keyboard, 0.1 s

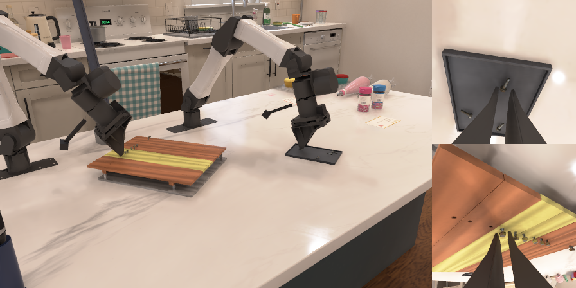R -282 393 948, 52 81 26, -46 2 89, 10. L 252 427 1048, 24 96 -15, 55 0 83, 13. Camera 1209, -1 37 93, 100 3 0

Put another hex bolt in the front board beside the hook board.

L> a1 r3 w1 i1 e1 j1
